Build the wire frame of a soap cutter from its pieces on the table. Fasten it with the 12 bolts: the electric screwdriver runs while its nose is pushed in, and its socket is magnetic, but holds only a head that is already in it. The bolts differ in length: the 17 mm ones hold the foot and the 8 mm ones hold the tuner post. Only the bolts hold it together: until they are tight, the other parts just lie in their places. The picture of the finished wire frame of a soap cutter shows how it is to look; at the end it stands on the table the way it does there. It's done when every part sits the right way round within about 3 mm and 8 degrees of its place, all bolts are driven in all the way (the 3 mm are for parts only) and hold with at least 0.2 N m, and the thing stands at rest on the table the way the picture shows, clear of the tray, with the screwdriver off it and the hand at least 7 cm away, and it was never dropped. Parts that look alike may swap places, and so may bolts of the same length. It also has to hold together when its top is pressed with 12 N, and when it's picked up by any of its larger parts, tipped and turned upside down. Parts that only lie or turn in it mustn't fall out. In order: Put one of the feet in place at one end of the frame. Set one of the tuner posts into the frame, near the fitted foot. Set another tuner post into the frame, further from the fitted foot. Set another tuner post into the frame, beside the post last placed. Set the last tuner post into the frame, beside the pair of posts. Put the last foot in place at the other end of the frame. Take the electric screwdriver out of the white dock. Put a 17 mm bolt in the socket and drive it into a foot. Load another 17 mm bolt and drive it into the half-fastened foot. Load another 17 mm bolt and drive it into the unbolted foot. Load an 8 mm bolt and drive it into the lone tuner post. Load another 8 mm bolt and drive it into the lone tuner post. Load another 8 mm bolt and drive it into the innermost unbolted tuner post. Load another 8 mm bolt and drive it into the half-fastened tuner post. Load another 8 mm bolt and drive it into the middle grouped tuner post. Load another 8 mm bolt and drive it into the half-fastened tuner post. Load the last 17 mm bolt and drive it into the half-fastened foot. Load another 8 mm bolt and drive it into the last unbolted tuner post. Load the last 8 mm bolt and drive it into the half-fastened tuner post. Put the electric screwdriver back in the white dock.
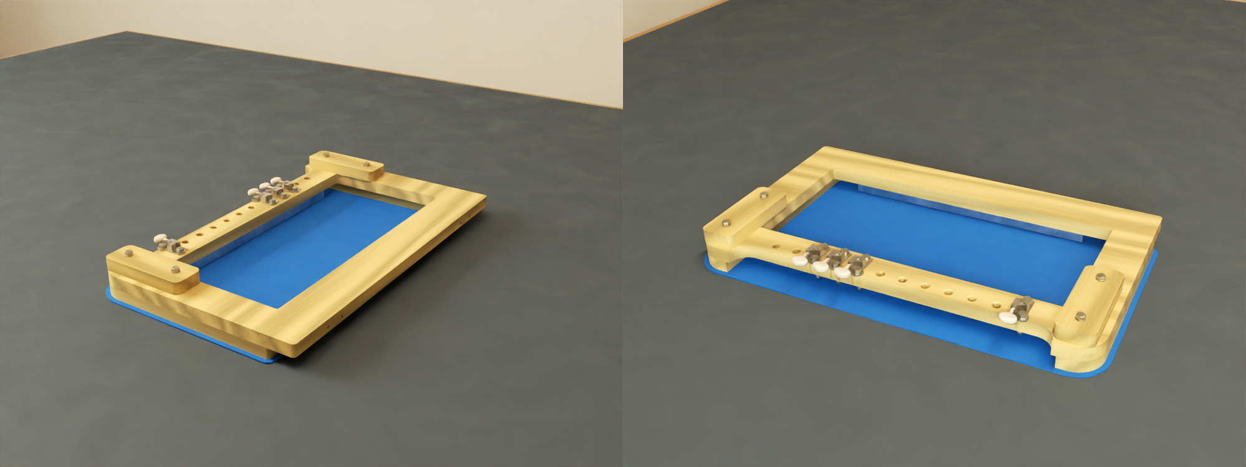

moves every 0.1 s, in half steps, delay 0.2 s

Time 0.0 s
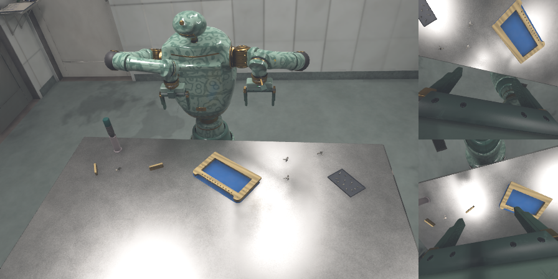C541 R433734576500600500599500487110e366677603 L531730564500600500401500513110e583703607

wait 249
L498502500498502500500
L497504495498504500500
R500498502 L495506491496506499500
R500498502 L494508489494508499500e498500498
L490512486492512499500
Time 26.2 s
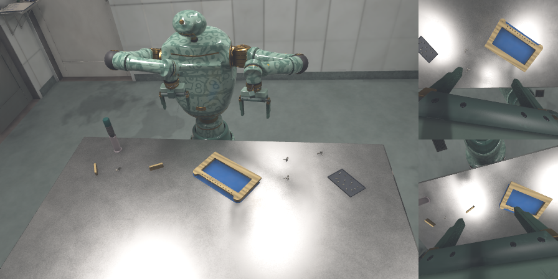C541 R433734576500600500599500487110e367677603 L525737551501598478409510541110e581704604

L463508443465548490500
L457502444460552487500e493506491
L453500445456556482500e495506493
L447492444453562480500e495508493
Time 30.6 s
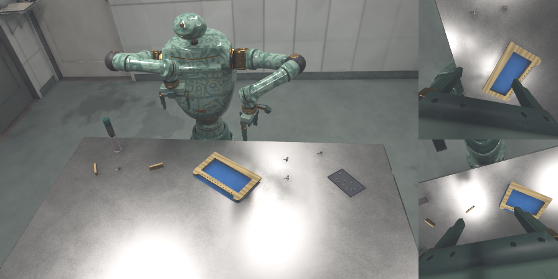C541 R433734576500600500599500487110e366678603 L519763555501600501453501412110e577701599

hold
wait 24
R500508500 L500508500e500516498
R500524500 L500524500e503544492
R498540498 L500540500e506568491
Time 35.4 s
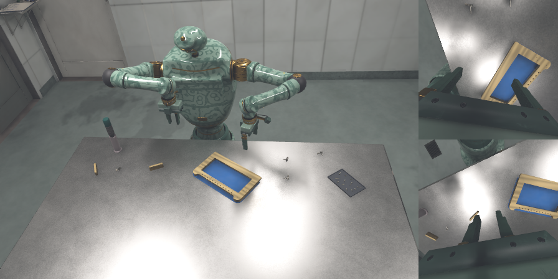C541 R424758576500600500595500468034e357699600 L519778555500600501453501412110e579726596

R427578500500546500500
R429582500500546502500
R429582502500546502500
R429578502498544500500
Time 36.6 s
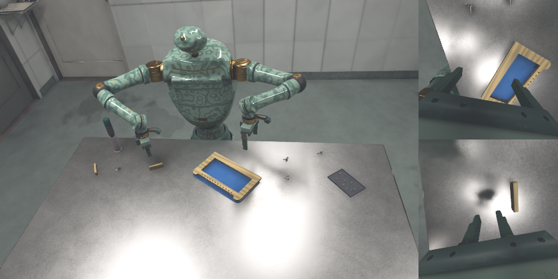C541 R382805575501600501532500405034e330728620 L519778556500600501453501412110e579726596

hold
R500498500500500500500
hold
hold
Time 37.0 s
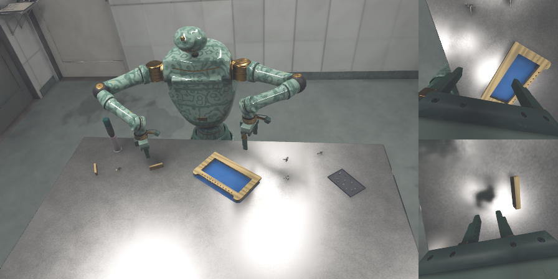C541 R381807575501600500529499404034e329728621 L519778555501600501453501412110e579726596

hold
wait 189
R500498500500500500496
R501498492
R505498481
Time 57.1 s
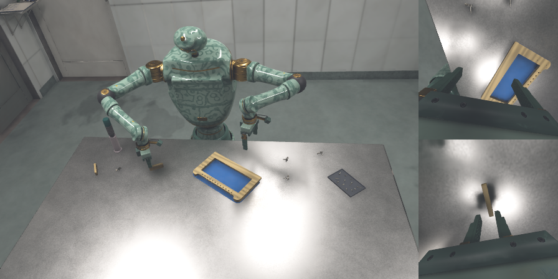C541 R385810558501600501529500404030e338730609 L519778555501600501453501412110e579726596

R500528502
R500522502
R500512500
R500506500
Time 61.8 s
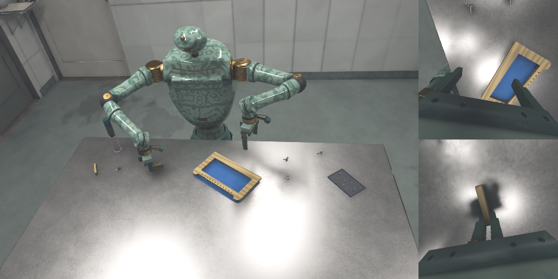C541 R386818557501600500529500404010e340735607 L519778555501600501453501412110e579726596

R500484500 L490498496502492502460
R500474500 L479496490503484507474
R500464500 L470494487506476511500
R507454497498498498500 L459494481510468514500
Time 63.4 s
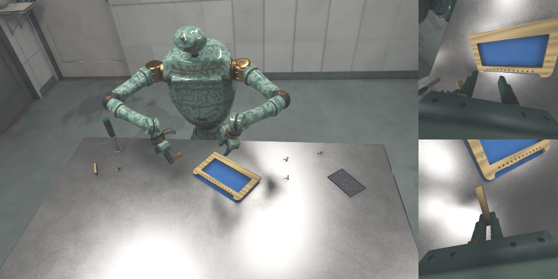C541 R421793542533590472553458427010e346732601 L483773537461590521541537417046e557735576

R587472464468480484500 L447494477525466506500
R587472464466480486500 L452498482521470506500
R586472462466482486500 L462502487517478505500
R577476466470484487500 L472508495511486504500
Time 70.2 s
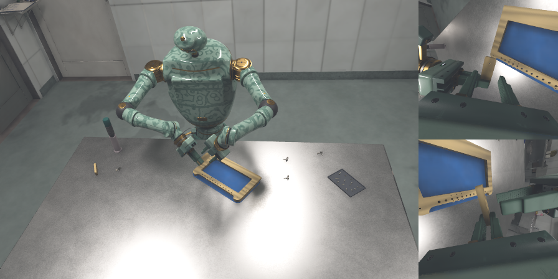C541 R459781526561561449555421473010e363742591 L465775531446579528562560449046e542742570

L493504505502502502500
L491508507
L489510506500500502500
L489512506500500502500
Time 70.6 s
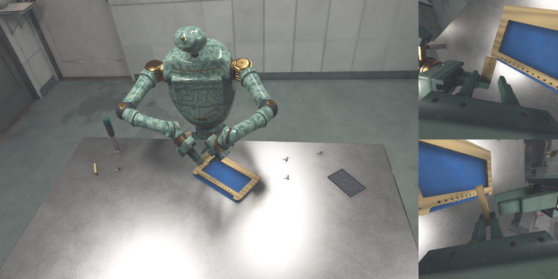C541 R459781526561561449555421473010e363742591 L465776531445578528561561449046e542742570

L489510504500500502500
L491508503
L495506503
L497506504
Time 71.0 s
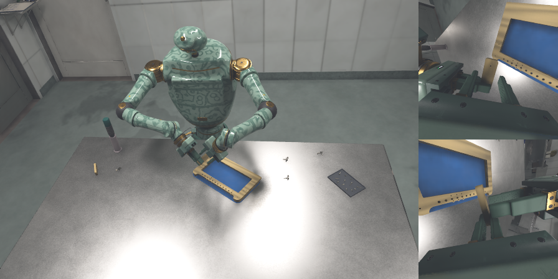C541 R459781526561561449555421473010e363742591 L462779532444578529560562449046e541744570

L497502504
hold
hold
hold
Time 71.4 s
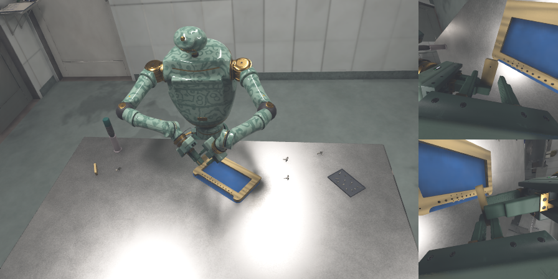C541 R459781526561561449555421473010e363742591 L462780532444578529560562449046e541745570

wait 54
L500500502
hold
L500500502
L500500502
L499502504
hold
hold
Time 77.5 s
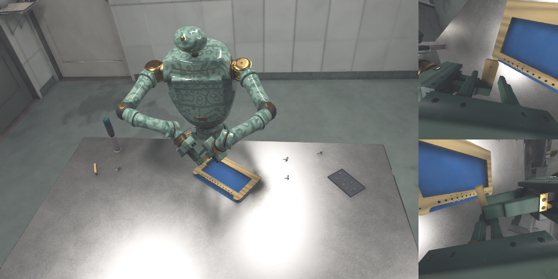C541 R459781526561561449555421473010e363742591 L461780533444578529560562449046e541745570

hold
L500498500500500500460
L500498502500500500460
L500500502500500500463
hold
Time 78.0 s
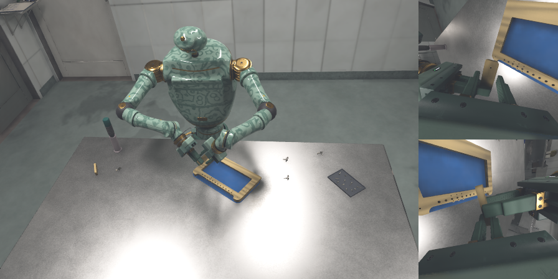C541 R459781526561561449555421473010e363742591 L461780533444578529560562449027e541746570

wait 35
R500498500500500500516
hold
hold
R500498502
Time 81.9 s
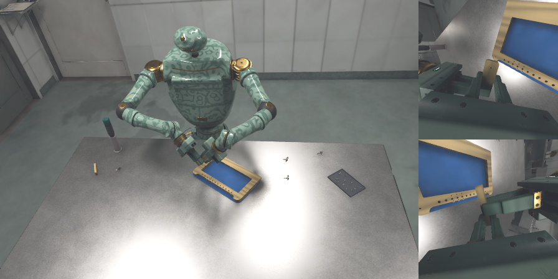C541 R459781526561561449556421473026e363742591 L461780533444577529560562449027e541746570

R498498502 L502498502
R492494501 L503498505
R487490502 L503498507
R484488501 L505500509
R482486501 L509500510
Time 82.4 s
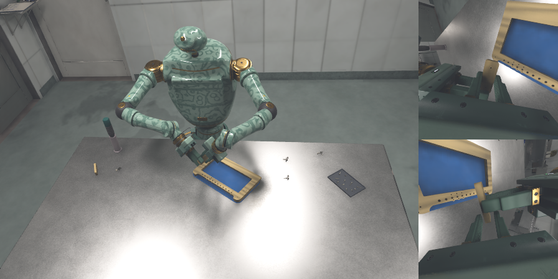C541 R458781526561561449556421473026e363742591 L462781533444578529560562449027e541746571

R473486505502502500500 L513504504498500498500
R463490512506504501500 L521510497497502493500
R449498524514506502500 L533516485492502486500
R437506534521510506500 L546524469489502482500
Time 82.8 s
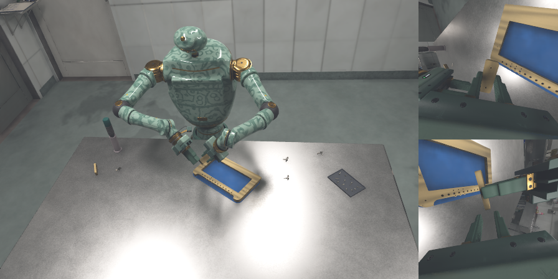C541 R453778526560561449555422471026e359740593 L464781534445578528560561448027e543746571

R426514544527514509500 L556532457486502475500
R416518555531516511500 L564538448483502469500
R408522561533520512500 L569540441479504466500
R406522563534522512500 L572542437479504466500
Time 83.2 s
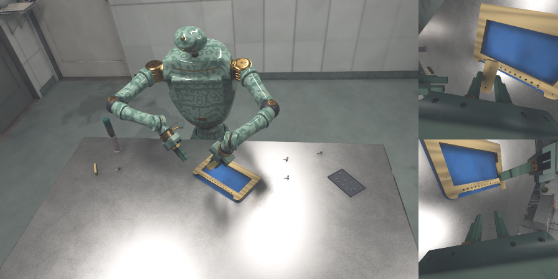C541 R438780534553572455556430455026e350736598 L474787527458588522567547443027e544743571

R404524565534522514500 L574544436481504466500
R402522564534522516500 L574542436481502466500
R402522564532524516500 L567540442481502468500
R404522565531524518500e464476545 L555538453484504473500
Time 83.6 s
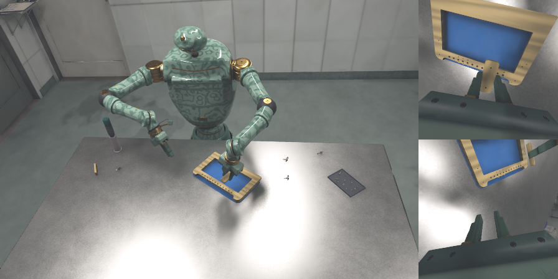C541 R418785547540585466552449432026e339732608 L490797513481598511574521436027e540739569

R404522563529526519500 L540536466489502480500
R402520562529526519500 L526536478492500486500
R402518564527526521500 L512530490
R404518563525526520500 L503524496
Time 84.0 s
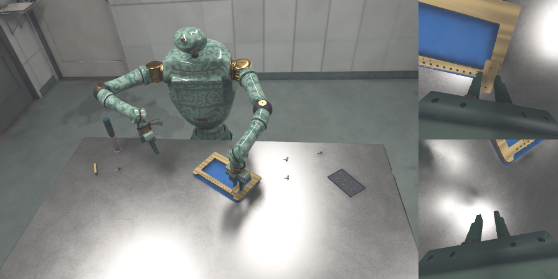C541 R397789560523595480542472414026e331728618 L501805504499600502575502434027e535740567

R415516557523524520500 L500516500
R429514549519522517500 L500510500
R445510537514516515500 L500506500
R461506526510510512500
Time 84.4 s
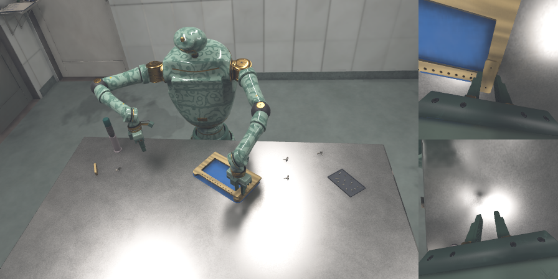C541 R378793573508600494528492404026e326726628 L502810503500600501575500434027e533742567

R479504515507506507500
R493500507
hold
hold
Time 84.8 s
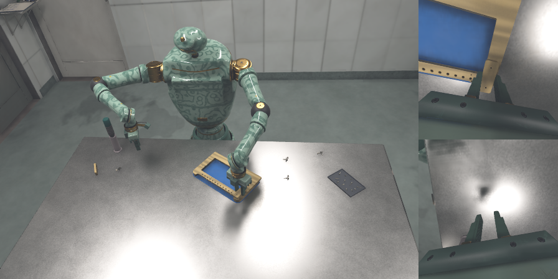C541 R371794577501600500522499402026e324726632 L502811503500600500575500434027e533743567

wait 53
L500500500
L502502498
L502502500
hold
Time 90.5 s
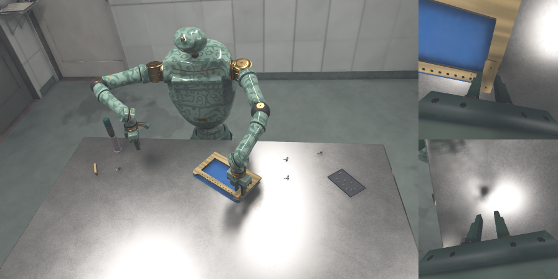C541 R371794577501600500522500402026e324726632 L502811503500600500575500434027e533743567

L502500500
hold
L500500500
L498500500
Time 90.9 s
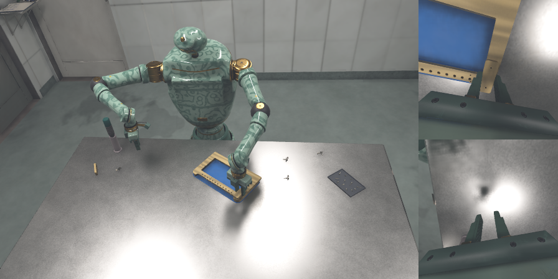C541 R371794577501600500522500402026e324726632 L502811503500600500575500434027e533743567

L498502500
L498500502
L499500504
L501500504
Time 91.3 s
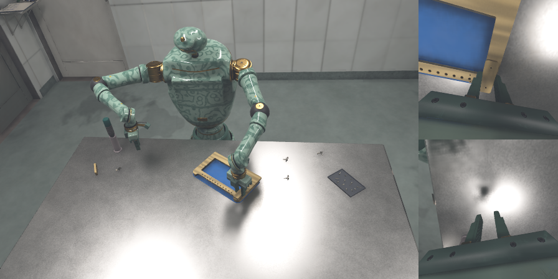C541 R371794577501600500522500402026e324726632 L502812503500600501575500434027e532743567

L504502503
L506502501
L504502499
L501500496
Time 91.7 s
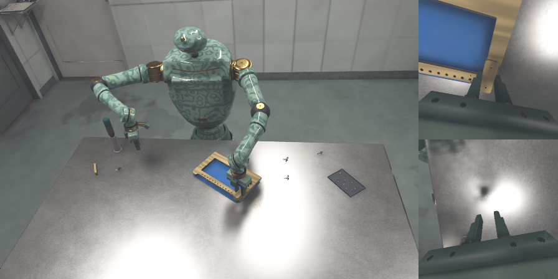C541 R371794577501600500522500402026e324726632 L502812503500600500575500434027e533743567

L498500498500500500500
L496502499
L496502501
L497500504
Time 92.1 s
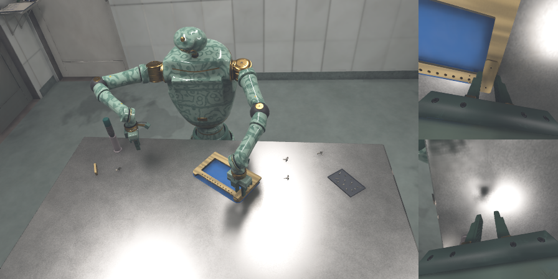C541 R371794577501600500522500402026e324726632 L502812503500600501575500434027e532743567

L499500506
L503500505
L503502505
L502502502
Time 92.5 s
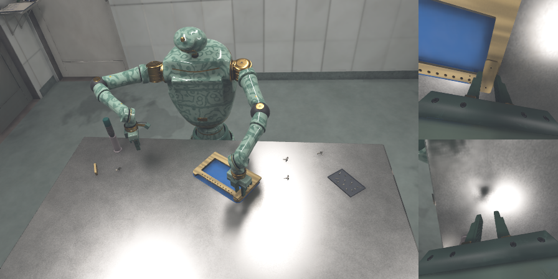C541 R371794577501600500522500402026e324726632 L502812503500600500575500434027e533743567

hold
hold
hold
hold
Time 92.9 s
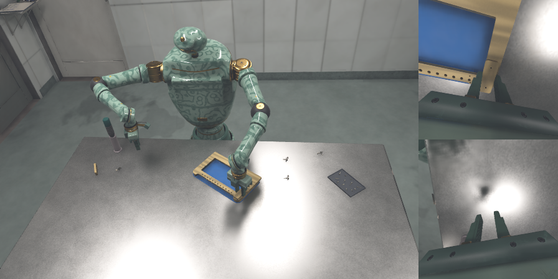C541 R371794577501600500522500402026e324726632 L502812503500600500575500434027e533744567

hold
Le499482496
hold
hold
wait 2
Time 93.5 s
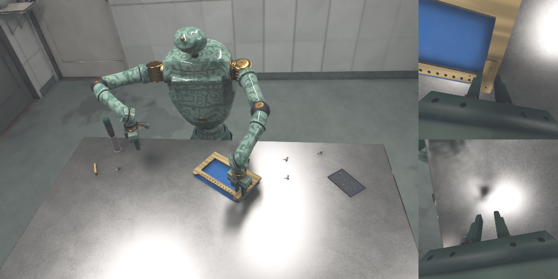C541 R371794577501600500522500402026e324726632 L502812503500600500575500434027e533741567

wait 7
L502502502500502500515
L502502502500502500508
L500496502500500500500
L500488502
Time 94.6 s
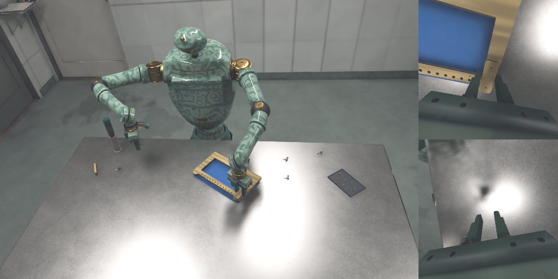C541 R371794577501600500522500402026e324726632 L502812503500600500575500434041e533741567

L500478502
L500468502
L502460500
L502460500
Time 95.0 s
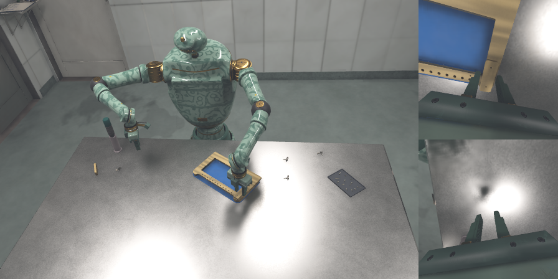C541 R371794577501600500522500402026e324726632 L502810503500600500575500434035e534740567

L500464502
L498476500
L500490500
hold
